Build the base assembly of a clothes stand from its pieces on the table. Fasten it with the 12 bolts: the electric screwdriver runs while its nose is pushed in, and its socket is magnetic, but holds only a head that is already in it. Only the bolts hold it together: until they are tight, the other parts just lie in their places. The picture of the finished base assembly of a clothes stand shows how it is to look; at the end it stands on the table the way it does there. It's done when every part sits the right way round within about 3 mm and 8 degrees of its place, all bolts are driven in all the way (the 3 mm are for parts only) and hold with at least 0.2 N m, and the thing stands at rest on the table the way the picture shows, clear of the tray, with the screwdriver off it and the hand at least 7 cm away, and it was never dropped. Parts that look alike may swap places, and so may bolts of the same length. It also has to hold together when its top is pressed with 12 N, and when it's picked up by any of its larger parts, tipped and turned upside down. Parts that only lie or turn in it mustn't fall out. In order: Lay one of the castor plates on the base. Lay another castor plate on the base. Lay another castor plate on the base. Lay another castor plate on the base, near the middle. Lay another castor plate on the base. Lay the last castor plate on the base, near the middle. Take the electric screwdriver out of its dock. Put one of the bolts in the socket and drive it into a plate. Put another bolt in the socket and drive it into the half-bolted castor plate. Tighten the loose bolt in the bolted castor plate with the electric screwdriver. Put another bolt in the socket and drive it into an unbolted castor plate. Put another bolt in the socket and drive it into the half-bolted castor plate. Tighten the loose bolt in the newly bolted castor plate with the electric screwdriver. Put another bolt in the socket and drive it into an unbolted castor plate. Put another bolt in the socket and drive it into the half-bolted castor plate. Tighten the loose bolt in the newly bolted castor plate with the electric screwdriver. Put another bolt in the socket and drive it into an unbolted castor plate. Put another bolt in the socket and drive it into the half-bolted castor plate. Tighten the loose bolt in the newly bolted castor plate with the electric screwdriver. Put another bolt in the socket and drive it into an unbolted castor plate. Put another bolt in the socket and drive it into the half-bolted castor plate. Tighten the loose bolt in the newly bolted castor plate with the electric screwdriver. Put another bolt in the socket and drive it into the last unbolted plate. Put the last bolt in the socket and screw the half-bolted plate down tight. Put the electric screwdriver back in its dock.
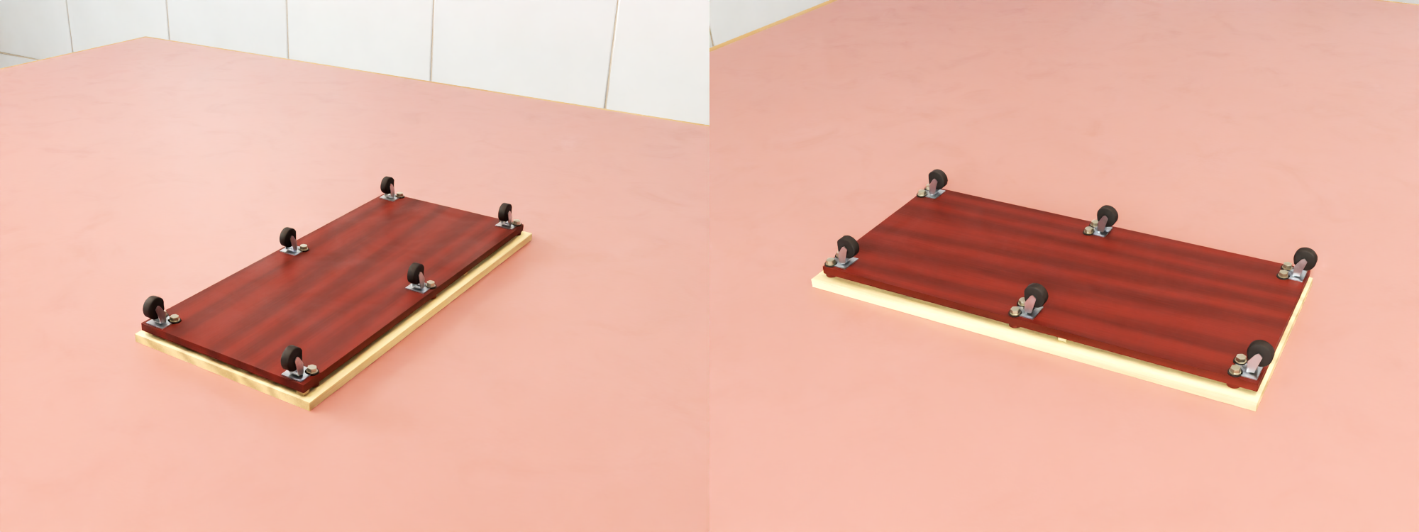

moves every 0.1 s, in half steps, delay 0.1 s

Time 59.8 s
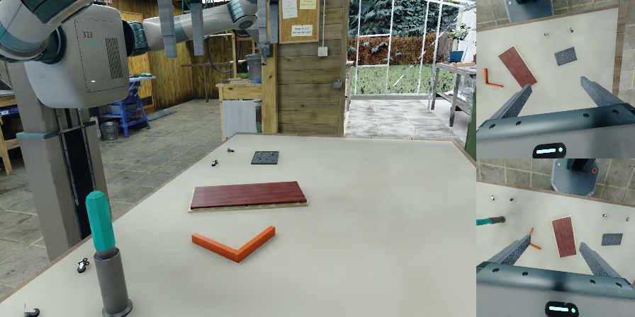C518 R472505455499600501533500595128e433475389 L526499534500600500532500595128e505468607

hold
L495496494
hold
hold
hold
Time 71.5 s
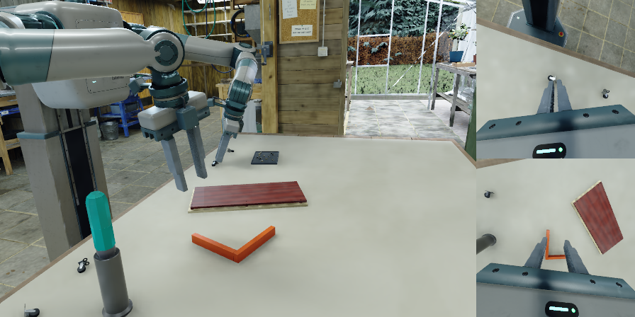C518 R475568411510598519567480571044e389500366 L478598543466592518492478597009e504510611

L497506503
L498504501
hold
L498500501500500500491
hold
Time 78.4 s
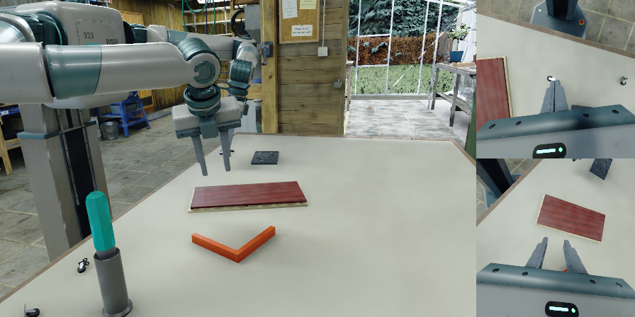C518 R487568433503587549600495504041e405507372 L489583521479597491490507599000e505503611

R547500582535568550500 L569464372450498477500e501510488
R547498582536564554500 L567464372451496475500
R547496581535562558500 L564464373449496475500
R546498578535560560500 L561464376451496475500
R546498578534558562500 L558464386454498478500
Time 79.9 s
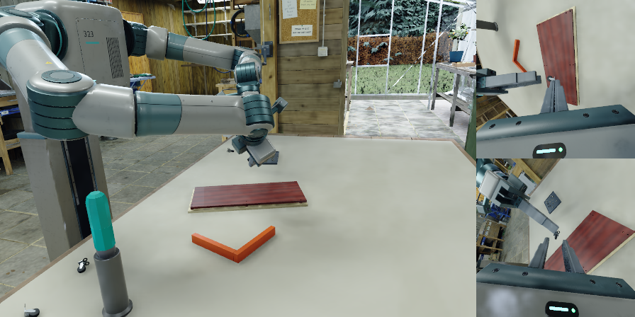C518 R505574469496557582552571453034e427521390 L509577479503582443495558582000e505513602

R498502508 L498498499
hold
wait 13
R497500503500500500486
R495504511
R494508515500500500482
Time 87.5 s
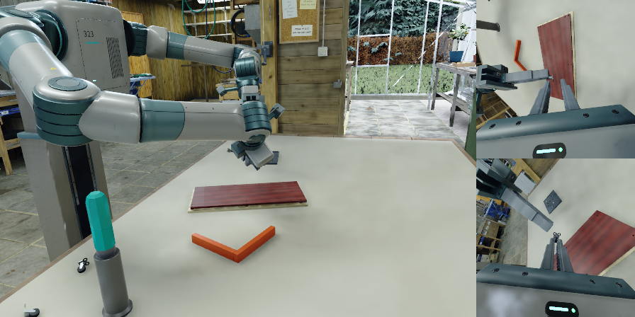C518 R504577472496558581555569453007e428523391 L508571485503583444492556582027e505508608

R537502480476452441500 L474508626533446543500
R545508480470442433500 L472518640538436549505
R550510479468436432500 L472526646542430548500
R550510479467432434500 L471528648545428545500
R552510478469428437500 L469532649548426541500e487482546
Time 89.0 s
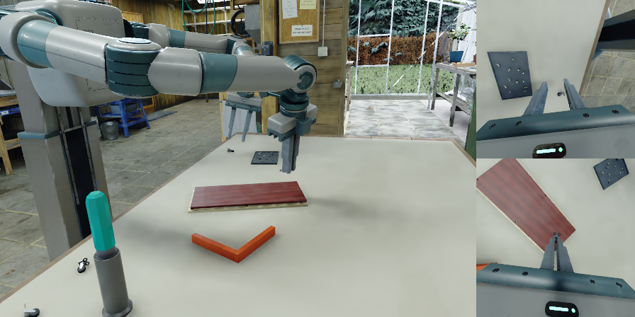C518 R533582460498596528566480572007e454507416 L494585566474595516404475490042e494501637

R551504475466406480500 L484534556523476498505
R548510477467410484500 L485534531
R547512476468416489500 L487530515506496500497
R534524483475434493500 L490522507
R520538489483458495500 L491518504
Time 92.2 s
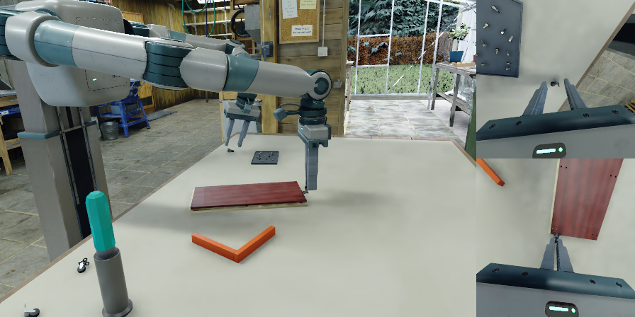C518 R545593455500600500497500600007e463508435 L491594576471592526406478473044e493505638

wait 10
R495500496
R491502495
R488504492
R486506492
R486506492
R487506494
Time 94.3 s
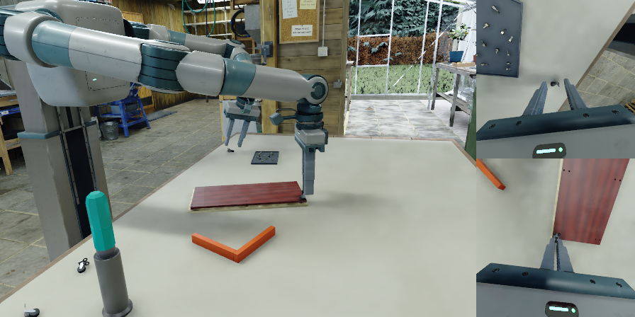C518 R543596453500600500497500600007e461509432 L491594576471592526406478473044e493505638

R496502499
R499504498
hold
R500504500
hold
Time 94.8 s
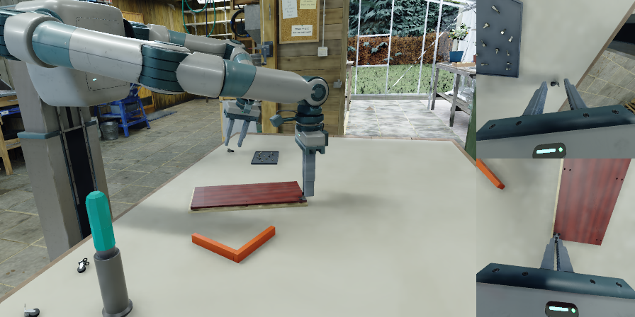C518 R543596453500600500497500600007e462510432 L491594576471592526406478473044e493505638

R498502501
R496498499
hold
hold
hold
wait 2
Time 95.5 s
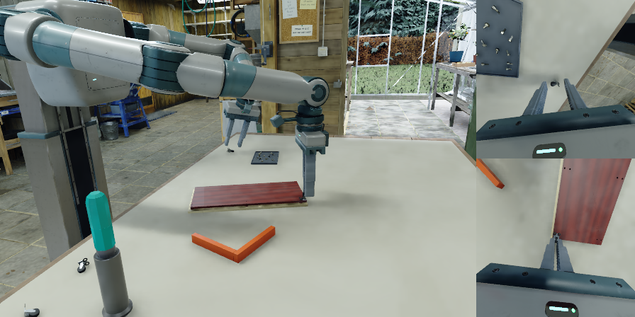C518 R543597453500600500497500600007e462510432 L491594576471592526406478473044e493505638

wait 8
R496498501500500500514
R496498501500500500506
R496496501500500500505 L498496499
R496490499 L496484501497498497500
R498482499500500500512 L493472502492492491500
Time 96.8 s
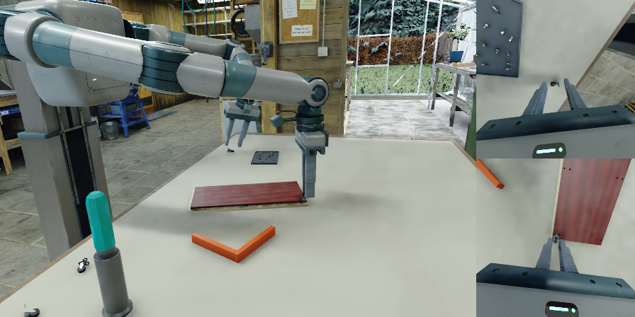C518 R543597453500600500497500600026e462510432 L491594576471592526406478473044e493504638

R496476499 L488470513480478482500
R496476499 L483474524469464472500
L479482536458452467500
R496488499 L478484539450446465500
L477482541443442467500
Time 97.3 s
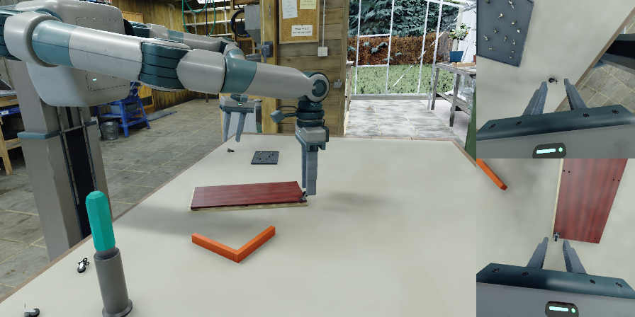C518 R543593453500600500497500600038e462508431 L488590580483598505410486458044e476500660

L477480541441442472500
L480484534444450477500
L483494524453458484500
L489510509468474489500
L495524496483486495500
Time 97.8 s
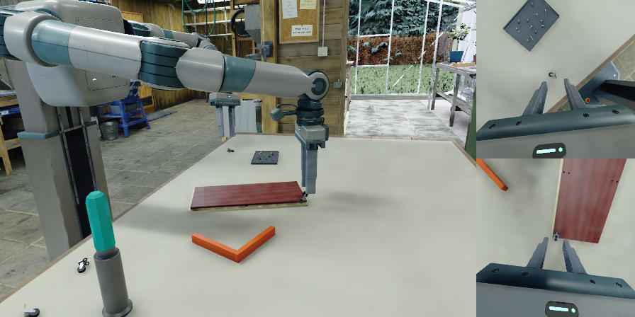C518 R543593453500600500497500600038e462508432 L485588587504594467427480435044e446492681

L499528489
L499526489
L498520491
L496514493
L497510495
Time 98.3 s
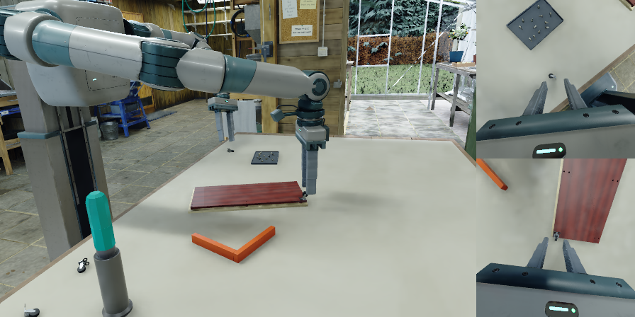C518 R543593453499600500497500600038e462508432 L485593586507592463429478433044e447494680

L497504495
hold
hold
hold
hold
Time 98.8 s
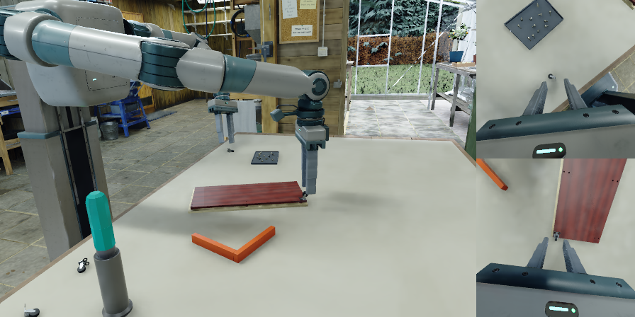C518 R543593453500600500497500600038e462508432 L485594585507592463429478433044e448494680

hold
L498498499
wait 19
L499500498500498500482
L497506495500496500500
L498512493500494500486
L496516493500494500500
L496516493500494500500
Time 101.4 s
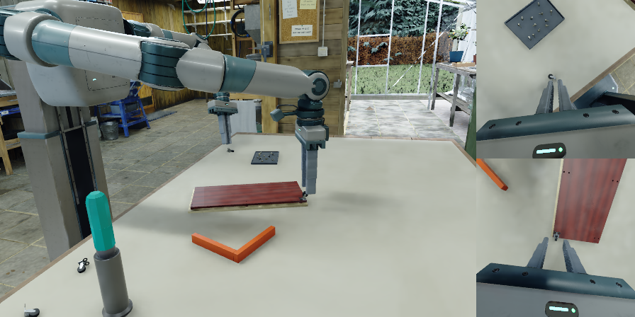C518 R543593453500600500497500600038e462508432 L485595585507592463431478431012e449495679

L496514493
L497510495
L499508496501498498500
L501506498501498498503
L501506496
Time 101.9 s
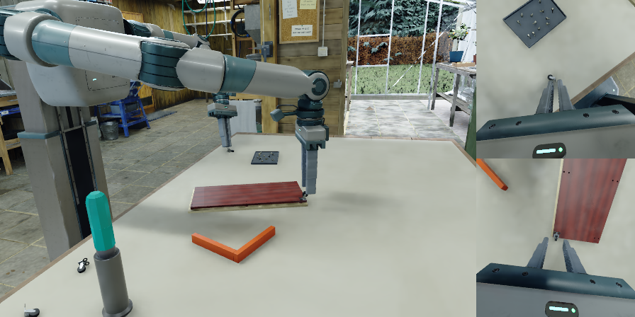C518 R543593453500600500497500600038e462508432 L484598584508592463432478430012e450496679

L499506496500500500494
L500508494
hold
L499504496
hold
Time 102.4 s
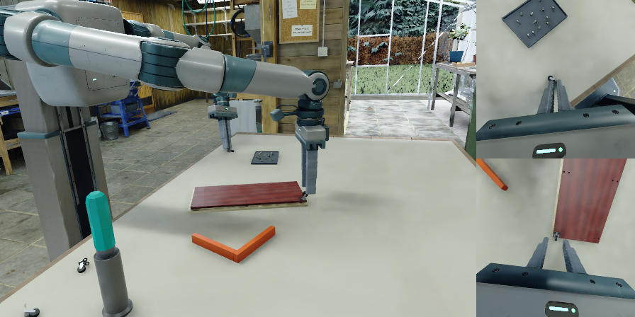C518 R543593453500600500497500600038e462508432 L485600583508592463432478430008e451497678

hold
L496498499500500500492
hold
hold
hold
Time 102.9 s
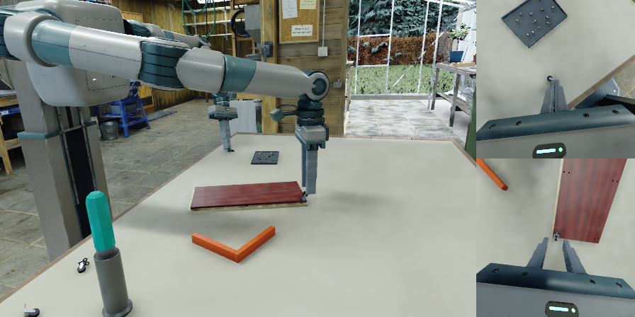C518 R543593453500600500497500600038e462508432 L485600583508592463432478430000e451497678

hold
hold
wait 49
R496492501 L498492499
R494478500501502498500 L497476497
R491464502502506501500 L498456493501502498500
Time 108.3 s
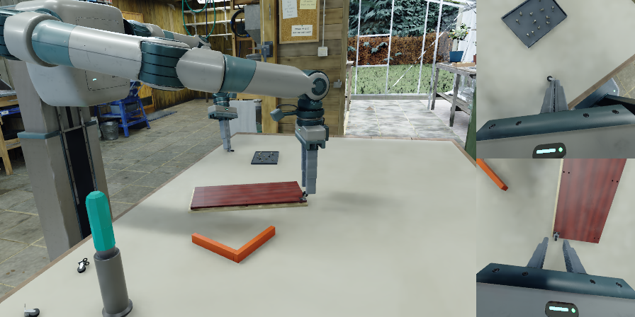C518 R543592453500600500497500600038e462508431 L485599583508592463432478430000e451497678

R484452504506518502500 L499438481500508494500
R477450508511534505503 L505432460500520487500
R468456509518554509500 L514440429498538479500
R461466512521568514496 L521450400496554470500e568516461
R457474512522578517500 L527464381496564463500
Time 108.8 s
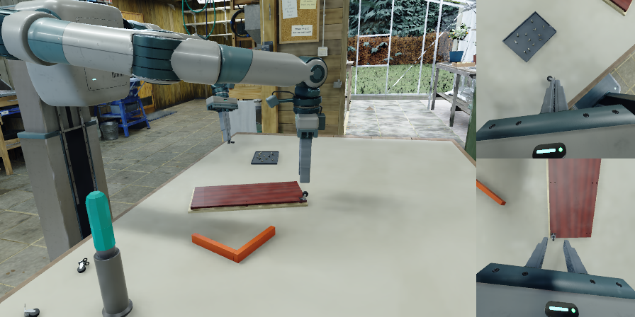C518 R539584454497600508522493597038e459504425 L487588574511591460420485442000e454497676

R456476514523580521500 L526472368495570459500
R454474514522580523500 L528476362496570457500
R456474514521580527500 L526476360496570455500
R454474514518580530500 L526474360497570453500
R454476514517580534503 L528472360497570453500e595522403
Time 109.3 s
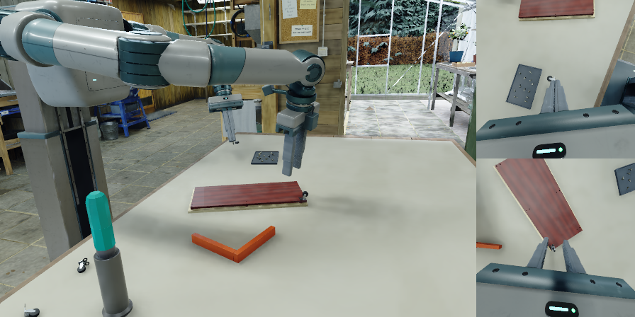C518 R531580457491596526571488570038e455506417 L493583548515587452401510486000e474503662

R454476514517578536500 L528474360498568451500
R454476514516576538495 L531476359498566449500
R452474513515574540500 L530478361501564448500e583512387
R452472513514574544500 L529478358501564446500
R452470513514574546500 L529476358502564444500
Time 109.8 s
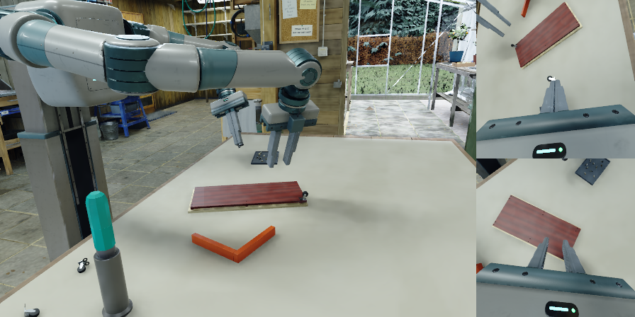C518 R523575460484589542597506524036e450507410 L499579521520580444414542530000e491506641

R454472514513572550500 L526474360502562444500e567496378
R454472514512570551500 L526474360502562442500
R454472514511568555503 L525474366504558443500
R454472514510566557500 L524476376503554447500
R457474512508560557495 L521480394503546453500e535480402
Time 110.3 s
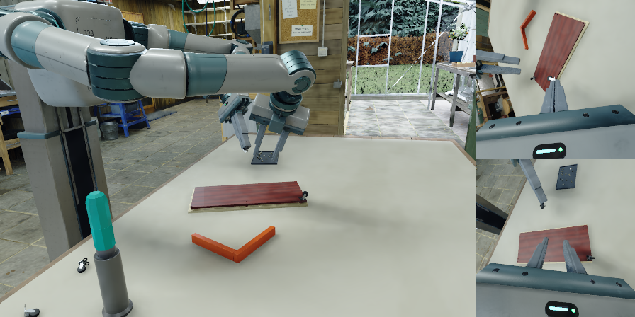C518 R514570462478579557590539480039e446510404 L505575494524574437454566559000e502505618

R461484518506552550500 L517492420501532467500
R466494523505540541500 L513504441502520480500
R471510529503524526505 L512516460
R479520529 L508518471
R484520525 L505514483
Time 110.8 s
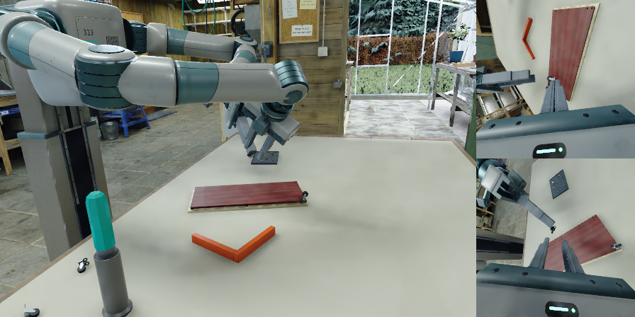C518 R508570466475571566569561461034e442512401 L508576482525571434474571566000e506504606

R488518519
R491514516
R492512514
hold
hold
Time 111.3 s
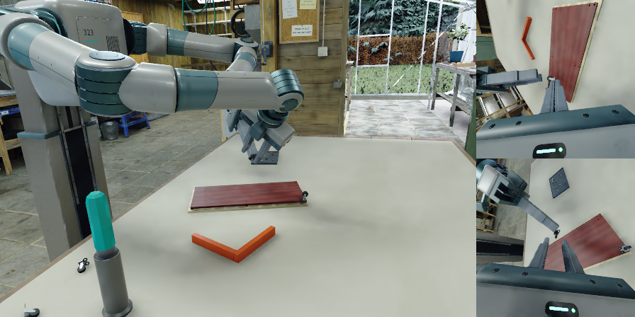C518 R506573469475571566568561460034e442515402 L509577480525571434474571566000e506505605

hold
hold
hold
hold
L498498501501500498500
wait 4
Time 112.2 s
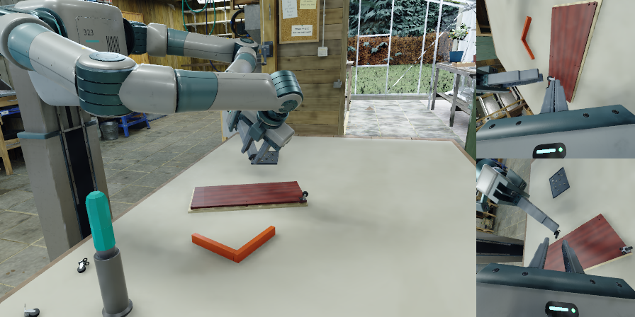C518 R506573470475571566569561461034e442515402 L509577481526571434475571566000e506505605

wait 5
R497500503500500500487
R497504510
R496508515500500500482
R495510517
R496510515
R495508511
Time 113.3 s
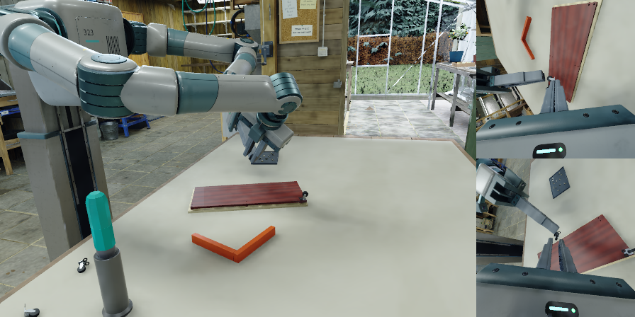C518 R506575472475571566568561461016e442515402 L509577481526571434475571566000e506505605

R495508509
R495508509
R495508509
R495508509
R494506507
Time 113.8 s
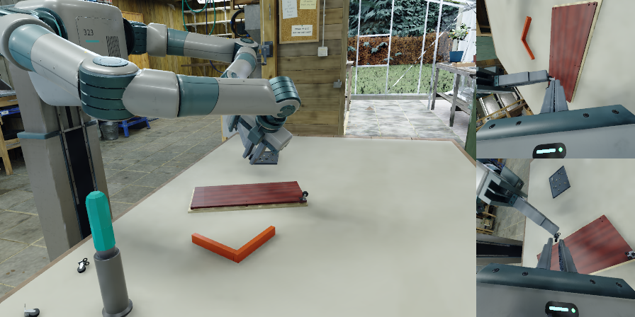C518 R505577474475571566568561461016e442517403 L509577481526571434475571566000e506505605

hold
hold
hold
R498498501500500500484
hold
hold
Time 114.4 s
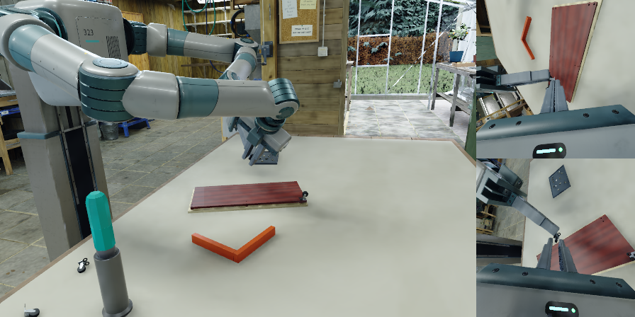C518 R505577474475571566568561460007e442517403 L509577481526571434475571566000e506505605

hold
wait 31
L498500499500500500514
L498500499500500500509
hold
hold
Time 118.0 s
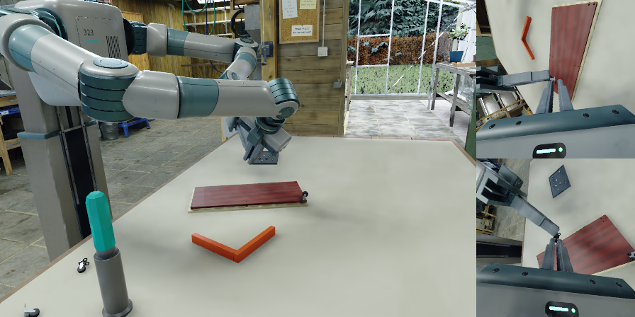C518 R505577474475571566568561461007e442517403 L509577481526571434474571566009e506505605

L497496503500500500507
L490484514
R498496499 L486470527500500500509
R498490491499498496500 L482458547503498503500
R495484480499490489500 L485454564508496509506
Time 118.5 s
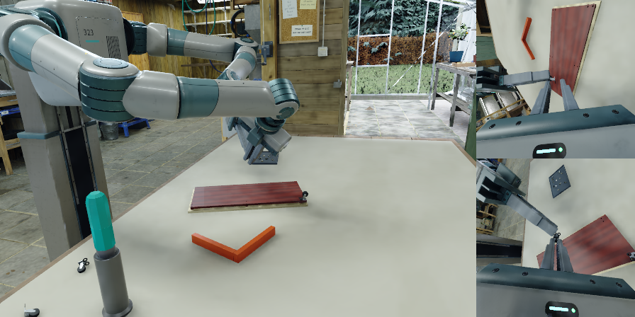C518 R505577474475571566568561461007e442517403 L507575483525571434474571566025e505503608

R483488474498474472500 L495462590519492520500e497406547
R469496472496456457500e478486469 L507472612532488532506
R456506471493440444500 L521482629544484542500
R453508469493430440500 L527486637549480548505
R451510469491424439500 L528488639551478546500
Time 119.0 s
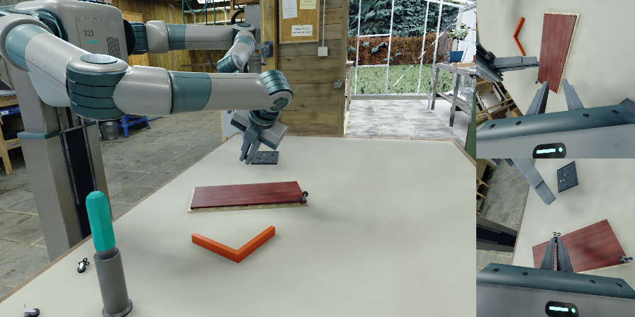C518 R502576470477577560585545474007e438515398 L508569499518582446462557573037e505487616

R453510469490422441500 L526488633550478544500
R452510471487420444500 L521490612544482536500
R452510471486418448500 L517492586533486529500
R452510473485416452500 L510496553
R452510471484414456500 L504498528512496510505
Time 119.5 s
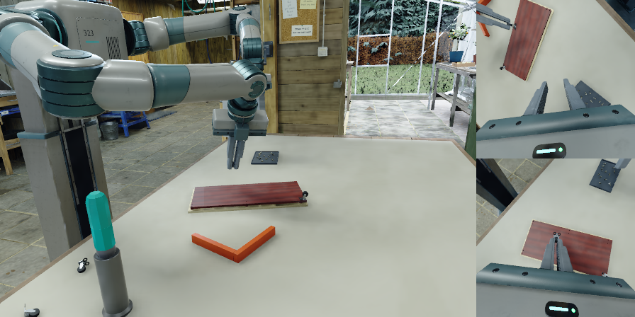C518 R493579464484589543597507522007e431513390 L513567523499597474441520578042e502474620

R450510471483412458500e480482477 L501498511
R451510469482410461500
R451508469479408465500 L498498499502498501497
R451508469478408469500
R451508469477408472500 L498498501501500498500
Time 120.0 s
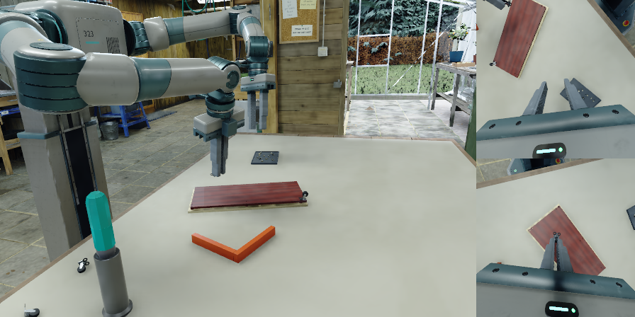C518 R484581458491597524566488574007e426510385 L514567527496598479439514578044e502473620

R453510469476408476500
R454516472476414483500
R459522476477424487500
R470534481484446491500
R481544488
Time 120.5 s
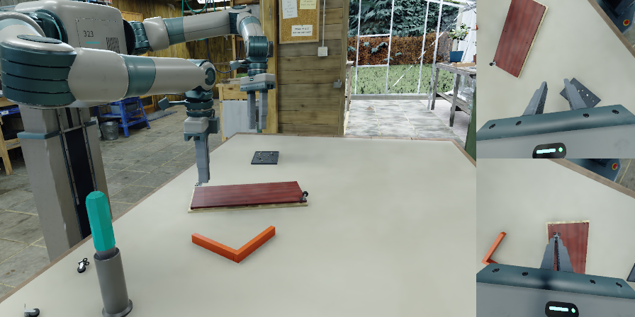C518 R474585452498600504506496600007e423508383 L514567527496598479439514578044e502473620

R489542495496486499500
R494534500498496499500
R497524503
R497518503
R499512504
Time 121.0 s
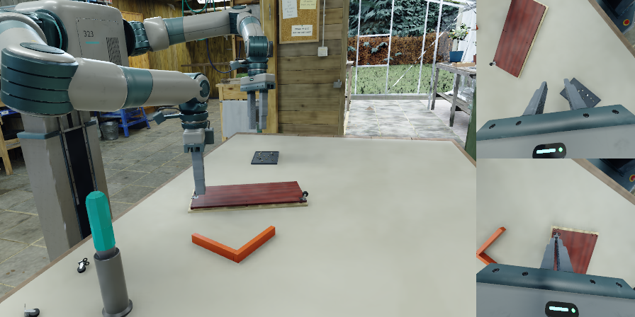C518 R472592451499600501497499600007e423511383 L514567527496598479439514578044e502473620

hold
hold
hold
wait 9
R496500499
R495502496
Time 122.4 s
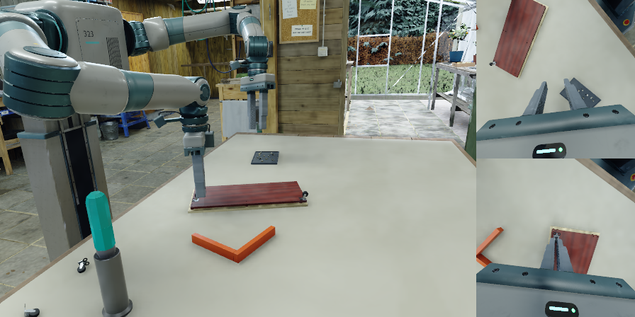C518 R473593451499600501497499600007e423512383 L514567527496598479439514578044e502473620

R492506493
R492508493
R491508495
R492508498
R496506499
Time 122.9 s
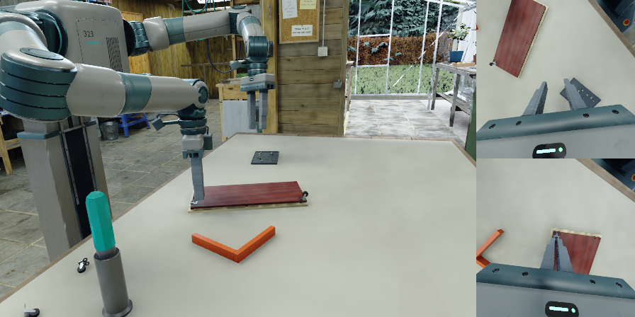C518 R471595450500600501497499600007e422512383 L514567527496598479439514578044e502473620

R498504499
R498504499
hold
R498504501
hold
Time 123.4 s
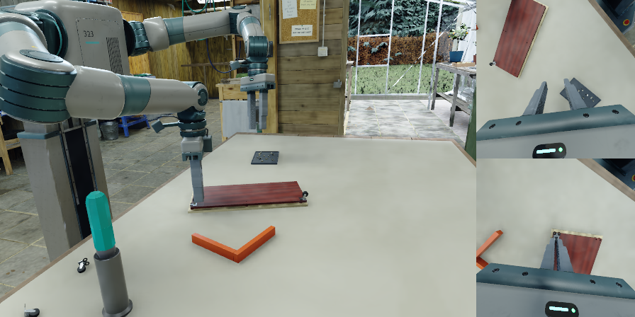C518 R471596450499600501497499600007e421513383 L514567527496598479439514578044e502473620

R500504500
hold
R498498499
hold
hold
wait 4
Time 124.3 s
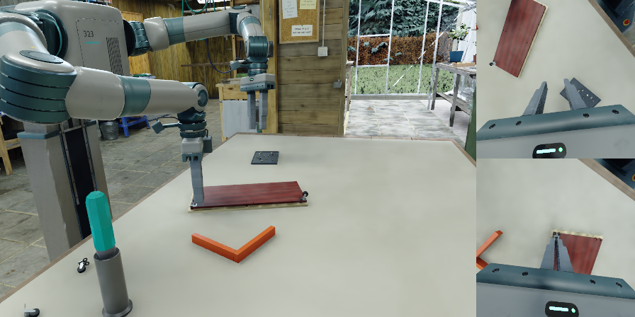C518 R471596450499600501497499600007e421513383 L514567527496598479439514578044e502473620

hold
hold
hold
hold
hold
R499498502
hold
R501500502
hold
R500500500
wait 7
R498500499500500500514
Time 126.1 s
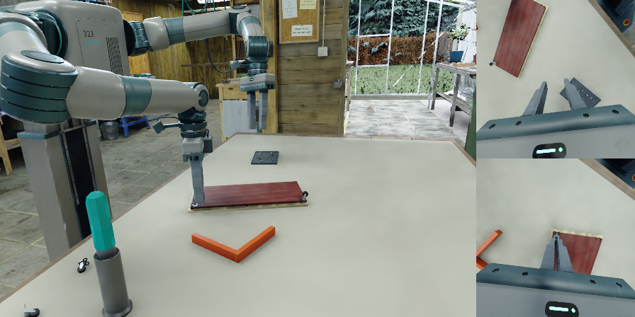C518 R472596450499600501497499600007e422513383 L514567527496598479439514578044e502473620

R498500499500500500507
hold
hold
R498494501501500498512
R499490502
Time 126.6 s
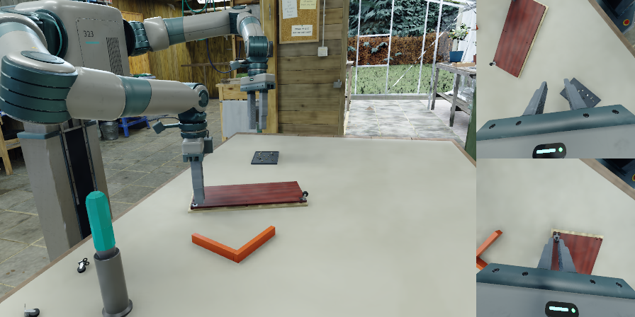C518 R471596450499600501497499600022e422513383 L514567527496598479439514578044e502473620

R499484502501500498516
R499480502
R498480501
hold
hold
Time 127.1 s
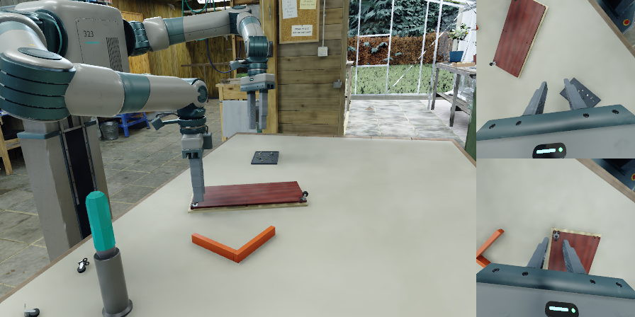C518 R472593450500600501497499600038e421512382 L514567527496598479439514578044e502473620

hold
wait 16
R498488499
R499472498499502502500
R493458490499514504500
R483456472498534508500
